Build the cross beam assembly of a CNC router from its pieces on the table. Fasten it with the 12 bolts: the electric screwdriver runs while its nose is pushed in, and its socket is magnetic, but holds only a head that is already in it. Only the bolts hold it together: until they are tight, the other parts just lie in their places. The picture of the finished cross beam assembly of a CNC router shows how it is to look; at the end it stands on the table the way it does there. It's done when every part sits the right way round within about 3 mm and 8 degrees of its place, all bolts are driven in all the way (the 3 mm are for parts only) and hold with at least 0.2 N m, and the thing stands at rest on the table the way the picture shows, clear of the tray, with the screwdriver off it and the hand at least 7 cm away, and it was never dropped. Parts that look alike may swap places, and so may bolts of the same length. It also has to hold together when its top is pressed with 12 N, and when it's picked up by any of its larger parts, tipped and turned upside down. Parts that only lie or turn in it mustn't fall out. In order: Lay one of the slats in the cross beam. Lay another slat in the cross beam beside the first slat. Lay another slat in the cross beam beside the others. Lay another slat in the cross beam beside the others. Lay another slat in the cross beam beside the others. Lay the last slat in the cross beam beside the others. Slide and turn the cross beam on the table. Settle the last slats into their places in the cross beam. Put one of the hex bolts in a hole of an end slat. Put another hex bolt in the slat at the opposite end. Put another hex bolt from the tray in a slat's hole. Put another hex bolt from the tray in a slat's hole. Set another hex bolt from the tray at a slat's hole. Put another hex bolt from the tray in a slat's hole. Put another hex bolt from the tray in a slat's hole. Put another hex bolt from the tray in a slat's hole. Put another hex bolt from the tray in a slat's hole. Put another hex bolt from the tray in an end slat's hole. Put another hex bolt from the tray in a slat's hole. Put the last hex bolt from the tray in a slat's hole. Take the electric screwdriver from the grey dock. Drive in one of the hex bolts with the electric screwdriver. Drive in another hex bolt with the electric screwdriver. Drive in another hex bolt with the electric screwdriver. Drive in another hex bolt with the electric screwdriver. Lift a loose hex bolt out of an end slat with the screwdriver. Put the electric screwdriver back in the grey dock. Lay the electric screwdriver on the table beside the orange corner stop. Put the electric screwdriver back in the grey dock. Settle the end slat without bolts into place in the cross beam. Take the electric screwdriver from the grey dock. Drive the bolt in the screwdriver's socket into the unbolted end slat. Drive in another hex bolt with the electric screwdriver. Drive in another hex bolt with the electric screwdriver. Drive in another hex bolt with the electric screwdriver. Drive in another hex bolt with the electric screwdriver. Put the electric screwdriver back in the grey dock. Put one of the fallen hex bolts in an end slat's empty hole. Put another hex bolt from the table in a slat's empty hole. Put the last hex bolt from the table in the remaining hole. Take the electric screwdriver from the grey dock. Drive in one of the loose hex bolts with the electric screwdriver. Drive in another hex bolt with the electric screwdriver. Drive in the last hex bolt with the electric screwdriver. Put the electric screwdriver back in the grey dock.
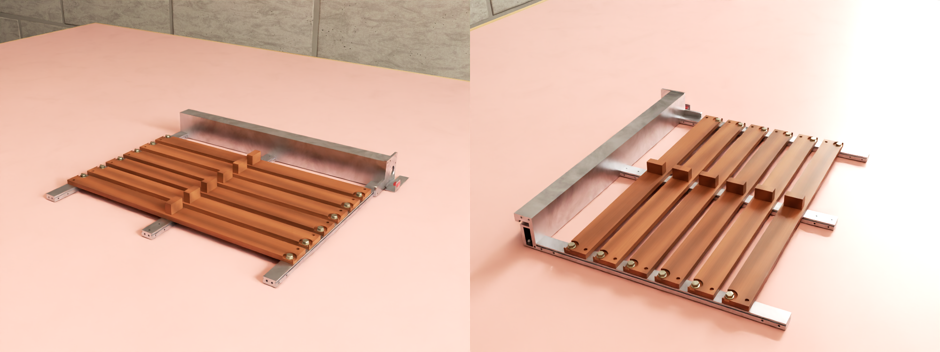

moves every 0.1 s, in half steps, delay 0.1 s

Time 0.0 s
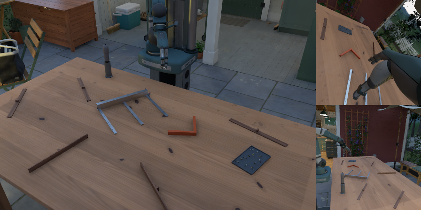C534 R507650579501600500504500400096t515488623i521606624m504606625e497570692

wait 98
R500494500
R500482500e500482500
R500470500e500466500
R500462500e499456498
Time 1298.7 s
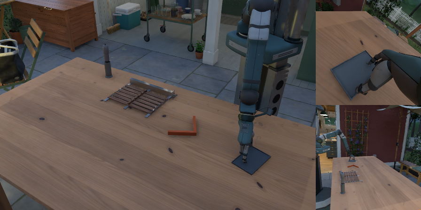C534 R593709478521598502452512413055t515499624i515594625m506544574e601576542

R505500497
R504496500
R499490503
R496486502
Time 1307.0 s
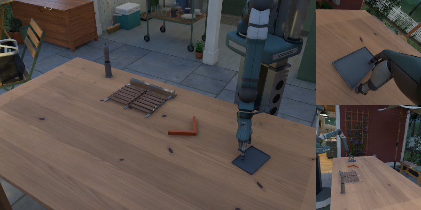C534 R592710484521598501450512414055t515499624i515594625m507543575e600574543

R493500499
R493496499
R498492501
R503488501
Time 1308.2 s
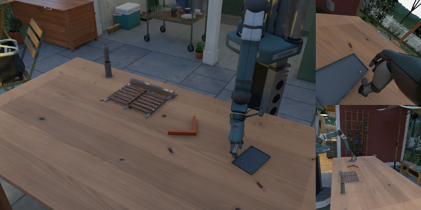C534 R580707474515598491449499414025t516518607i517572608m507543575e596577543

R490506494t501510499i500495500
Rt501506500i501495500
Rt501505500
Rt500497500i500498499
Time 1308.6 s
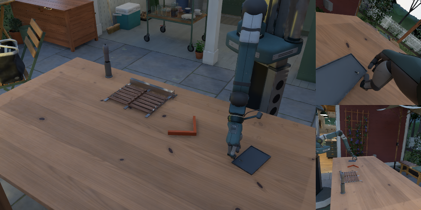C534 R578709473514598490449498414008t518530606i518562608m507543575e595579543

Rt500498499i501496499m500500498
Rt500501498i501494498m500500497
Rt500504498m500500497
Rt500504499m500500497
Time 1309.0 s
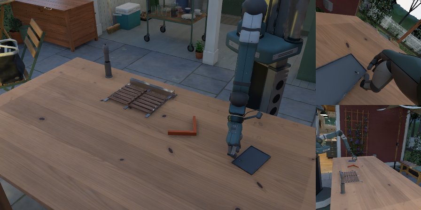C534 R578709473514598489449498414006t517529605i519558606m507543572e595579543

Rt500503500m500500497
Rt500501502i499505502m500500502
Rm500499503
hold
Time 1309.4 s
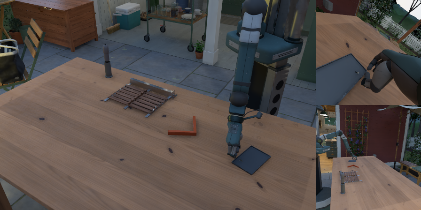C534 R578709473514598489449498414003t517533606i519559607m507543571e595579543

Rm499500502
hold
Rm500501501
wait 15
Rt500501500i500499500
R507506496500498500500
R519514492498496501500
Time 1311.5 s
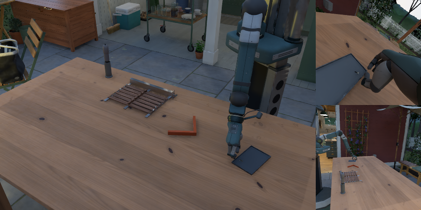C534 R578709473514598489449498414005t517533606i518561608m506543574e595579543

R526522488496494502500
R526524488498494501500
R519526492500496500500
R508522498
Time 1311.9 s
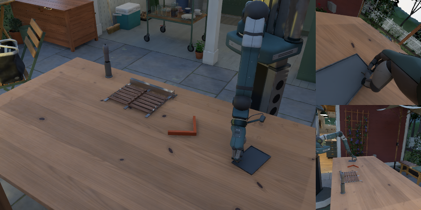C534 R584713471514598489452497412004t518533606i518561608m506543574e597584540

R503516501
hold
hold
Rt500504500i500495500
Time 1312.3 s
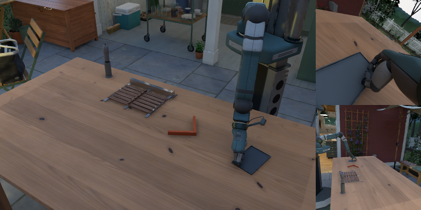C534 R584716470514598489453497412003t518534606i518560608m506543574e597586540

hold
Ri501495500
Ri501495500
Rt500501501i501495500
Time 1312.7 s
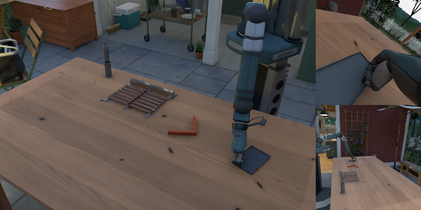C534 R584716470514598489453497412000t518537606i519555608m507543574e597586540

R500498500t500501501
Rt500503501
R500504500t500504500
Rt500500499i500498499
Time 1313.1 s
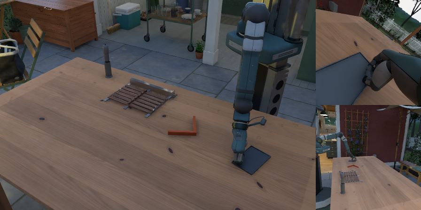C534 R584716470514598489453497412000t518539607i519552608m506544574e597586540

Rt500502498i500496497m500500499
Rt500504497i501494496m500500497
hold
Ri501494497m500500497
